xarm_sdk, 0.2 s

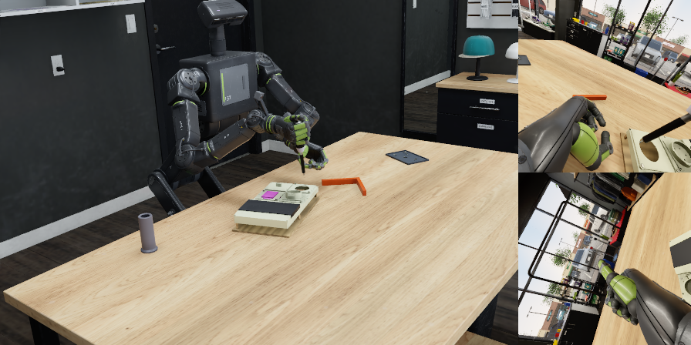R 666 -248 272, 82 56 16, 58 -77 -26, 0, tips 65 95 80, 22 32 67, 5 28 63, -11 27 62, -28 39 72. L 579 -153 72, 48 -66 -57, -80 -60 3, 1, tips 17 -35 106, 18 -59 108, 6 -44 74, -10 -40 66, -22 -39 60. Base. Camera 1712 -1724 731, -62 71 -32, 76 64 -6
right.set_servo_cartesian([666.1, -248.3, 272.1, -58.1, -72.3, -86.4])
right.set_gripper_position(0)
right.move_thumb(65.3, 95.4, 79.7)
right.move_index(21.9, 31.5, 66.9)
right.move_middle(5.0, 28.0, 63.1)
right.move_ring(-11.4, 26.9, 62.4)
right.move_little(-27.8, 39.4, 71.6)
left.set_servo_cartesian([578.5, -152.6, 72.1, 177.2, -55.1, -50.6])
left.set_gripper_position(13)
left.move_thumb(17.5, -34.8, 106.1)
left.move_index(18.2, -58.9, 107.6)
left.move_middle(6.3, -43.6, 74.2)
left.move_ring(-9.5, -40.3, 65.7)
left.move_little(-21.6, -39.1, 59.8)
base.move(0.0, 0.0, 0.0)

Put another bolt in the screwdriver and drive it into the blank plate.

right.set_servo_cartesian([640.1, -265.2, 283.0, -26.1, -82.2, -120.2])
right.move_thumb(64.0, 95.6, 79.5)
right.move_index(21.5, 34.8, 61.6)
right.move_middle(5.1, 32.9, 57.6)
right.move_ring(-11.6, 29.8, 57.3)
right.move_little(-27.9, 39.7, 69.9)
left.set_servo_cartesian([570.6, -191.7, 73.3, 172.6, -52.8, -48.9])
left.set_gripper_position(12)
left.move_thumb(17.5, -34.9, 106.1)
left.move_index(18.2, -58.7, 107.5)
left.move_middle(6.3, -43.7, 74.5)
left.move_ring(-9.5, -39.6, 65.0)
left.move_little(-20.7, -39.3, 60.1)
